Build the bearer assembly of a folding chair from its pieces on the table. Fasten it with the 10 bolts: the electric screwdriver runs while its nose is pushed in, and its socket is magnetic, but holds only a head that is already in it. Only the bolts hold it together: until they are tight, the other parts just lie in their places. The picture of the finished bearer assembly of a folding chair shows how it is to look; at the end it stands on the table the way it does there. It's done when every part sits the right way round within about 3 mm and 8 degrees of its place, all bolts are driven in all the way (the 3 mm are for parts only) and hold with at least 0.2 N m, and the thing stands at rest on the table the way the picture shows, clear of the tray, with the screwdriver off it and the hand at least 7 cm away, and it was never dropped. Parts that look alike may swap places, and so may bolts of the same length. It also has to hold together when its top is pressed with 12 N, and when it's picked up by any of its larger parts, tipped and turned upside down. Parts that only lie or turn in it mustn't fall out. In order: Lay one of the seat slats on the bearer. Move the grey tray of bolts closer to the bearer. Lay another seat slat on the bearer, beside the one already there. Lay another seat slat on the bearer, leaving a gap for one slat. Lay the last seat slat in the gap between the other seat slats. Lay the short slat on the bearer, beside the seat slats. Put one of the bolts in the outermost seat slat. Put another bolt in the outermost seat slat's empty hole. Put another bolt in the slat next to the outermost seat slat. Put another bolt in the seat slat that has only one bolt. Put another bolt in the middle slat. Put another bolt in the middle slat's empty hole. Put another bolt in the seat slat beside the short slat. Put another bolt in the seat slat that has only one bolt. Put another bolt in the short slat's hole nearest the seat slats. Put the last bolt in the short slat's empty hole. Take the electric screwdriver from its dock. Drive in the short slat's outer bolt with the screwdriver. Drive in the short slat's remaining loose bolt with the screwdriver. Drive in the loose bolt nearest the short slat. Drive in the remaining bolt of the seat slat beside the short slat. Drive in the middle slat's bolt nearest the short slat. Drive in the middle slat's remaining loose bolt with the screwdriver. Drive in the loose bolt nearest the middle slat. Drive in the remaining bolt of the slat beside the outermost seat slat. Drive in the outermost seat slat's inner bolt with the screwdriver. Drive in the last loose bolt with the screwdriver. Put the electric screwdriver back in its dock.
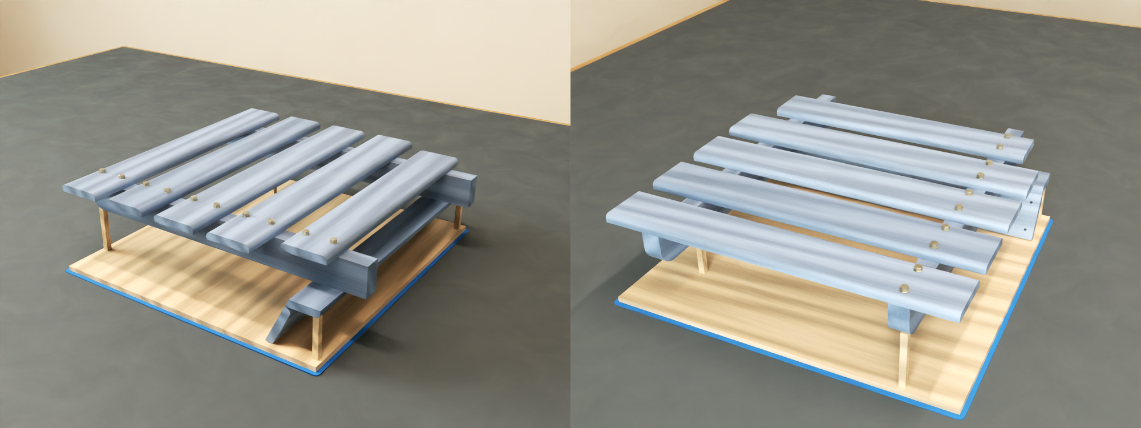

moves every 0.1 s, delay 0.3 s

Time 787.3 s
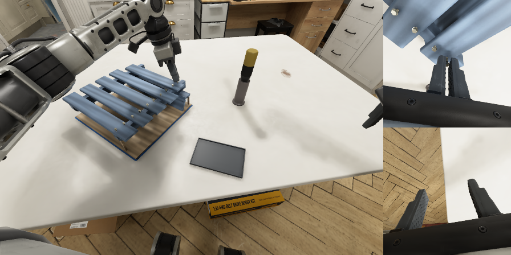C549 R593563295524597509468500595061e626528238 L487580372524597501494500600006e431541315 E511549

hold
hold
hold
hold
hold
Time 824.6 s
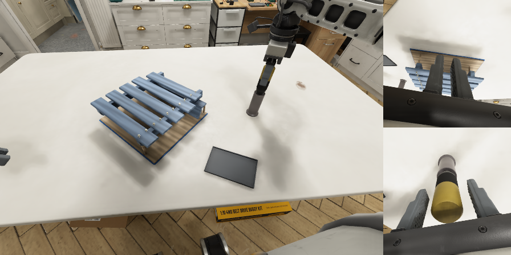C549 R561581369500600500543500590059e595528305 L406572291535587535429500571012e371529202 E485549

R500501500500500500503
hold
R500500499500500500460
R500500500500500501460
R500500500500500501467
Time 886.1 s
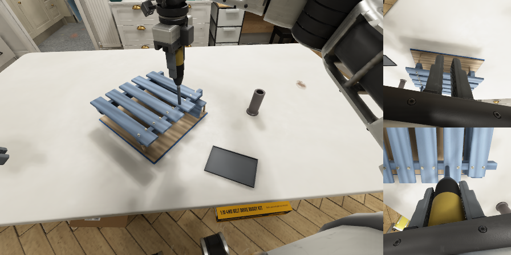C549 R489564355500600501543500590036e551519319 L406572292535587535429500571012e371529202 E485549

hold
hold
hold
R500506500
hold
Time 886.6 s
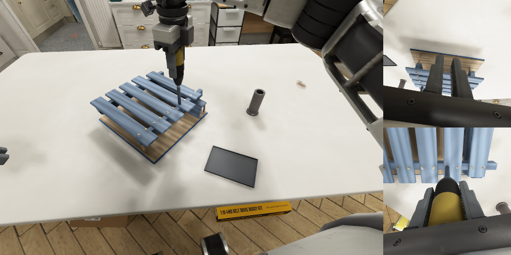C549 R489564355500600501543500590036e551519319 L406572292535587535429500571012e371529202 E485549

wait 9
R500503500
R500500500
R500499500
R500499500
hold
R500500500
hold
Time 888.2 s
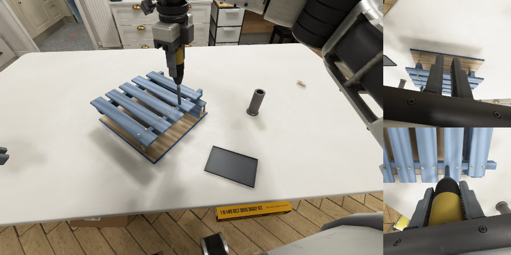C549 R489563355500600501543500590036e551518319 L406572291535587535429500571012e371529202 E485549

hold
hold
hold
hold
hold
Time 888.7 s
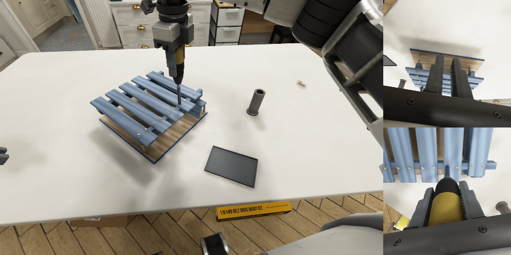C549 R489563355499600500543500590036e551518319 L406572291535587535429500571012e371529202 E485549

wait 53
R500496500
R499489499
R495485493
R488488485
R486498483
R490504488
R495506493
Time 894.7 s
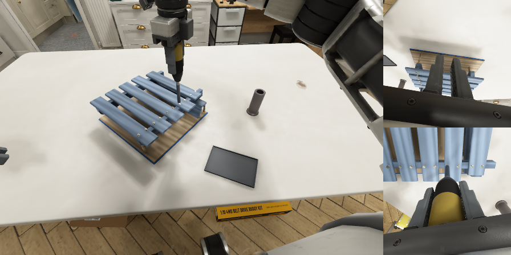C549 R488559353499600500543500590036e550516318 L406572291535587535429500571012e371529202 E485549

R498506497
R500505500
hold
R500504501
R499503500
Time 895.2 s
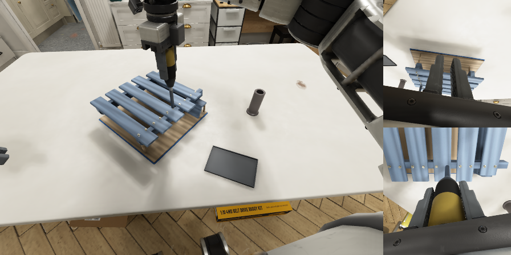C549 R484561348500600500543500590036e549517318 L406572291535587535429500571012e371529202 E485549

hold
R499503499
R500503499
R501503499
R501503500
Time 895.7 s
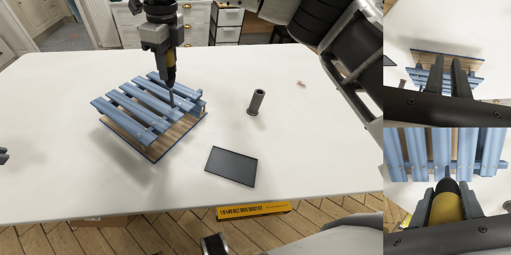C549 R484562349500600501543499590036e549517318 L406572291535587535429500571012e371529202 E485549

R501503501
hold
R500503501
hold
R500505500
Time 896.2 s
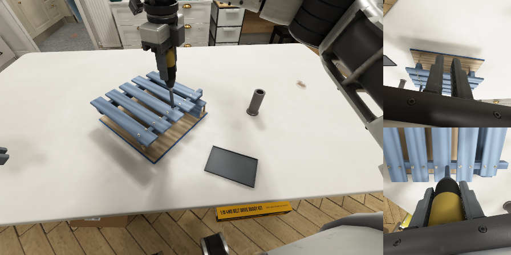C549 R484562349499600501543500590036e549517318 L406572291535587535429500571012e371529202 E485549

R500507500
R501508500
R500507500
hold
hold
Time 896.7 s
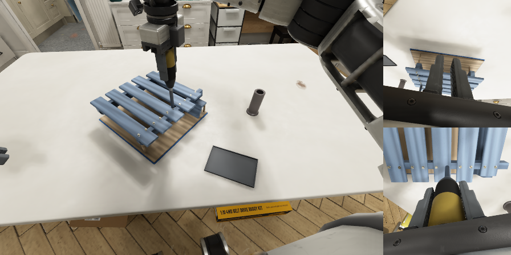C549 R484562349500600500543500590036e549518319 L406572292535587535429500571012e371529202 E485549

hold
R500505500
hold
hold
hold
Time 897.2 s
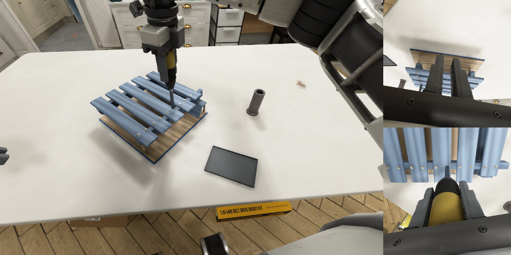C549 R484563349500600501543500590036e549518319 L406572292535587535429500571012e371529202 E485549

hold
hold
hold
R500505500
hold
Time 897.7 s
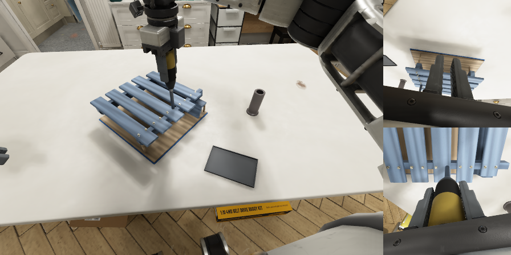C549 R484563349500600501543500590036e549518319 L406572292535587535429500571012e371529202 E485549

hold
R500505500
hold
R500505500
R500506500
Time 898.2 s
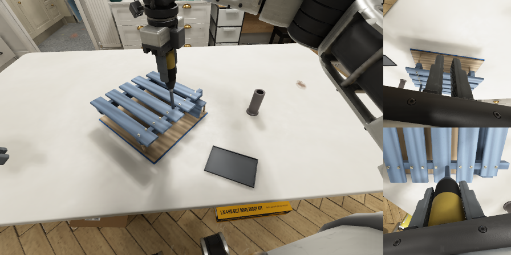C549 R484563349500600501543500590036e549518319 L406572292535587535429500571012e371529202 E485549

hold
hold
hold
hold
hold
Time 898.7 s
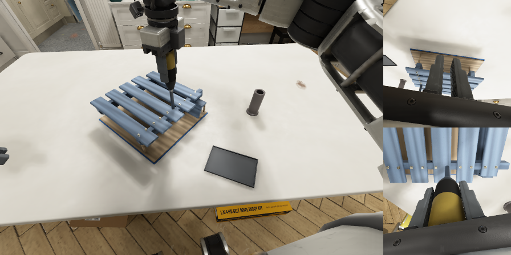C549 R484563349500600501543500590036e549518319 L406572292535587535429500571012e371529202 E485549

hold
R500506500
hold
hold
hold
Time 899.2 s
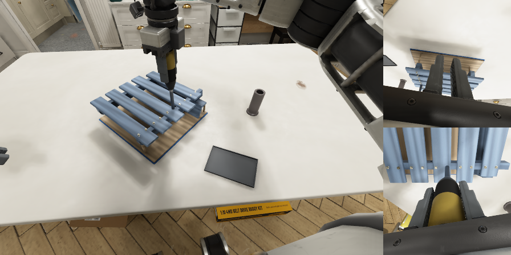C549 R484563349500600501543500590036e549518319 L406572292535587535429500571012e371529202 E485549

hold
hold
R500506500
hold
hold
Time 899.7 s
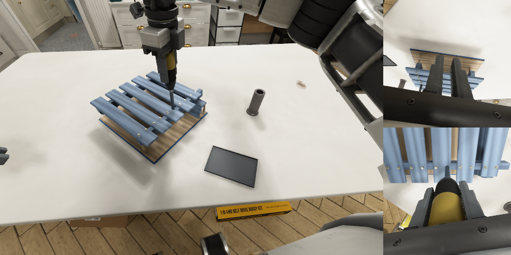C549 R484563349500600501543500590036e549518319 L406572292535587535429500571012e371529202 E485549

hold
hold
hold
hold
hold
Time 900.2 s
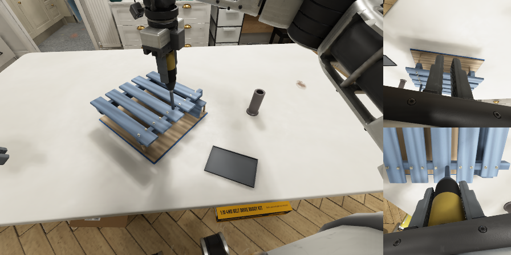C549 R484564349500600501543500590036e549518319 L406572292535587535429500571012e371529202 E485549

R500506500
hold
hold
hold
R500506500
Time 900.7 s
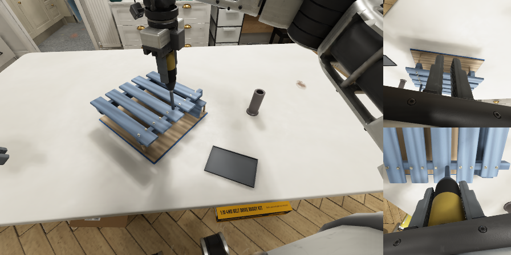C549 R484564349500600501543500590036e549518319 L406572292535587535429500571012e371529202 E485549

hold
hold
hold
R500506500
hold
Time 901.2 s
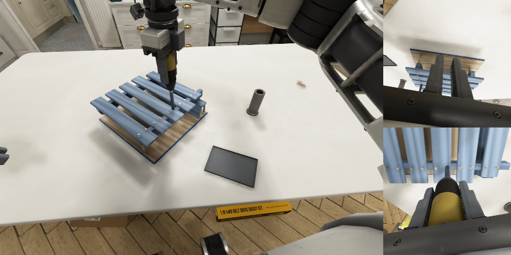C549 R484564349500600501543500590036e549518319 L406572292535587535429500571012e371529202 E485549

hold
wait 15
R500504500
R500502500
R500499499
R500498499
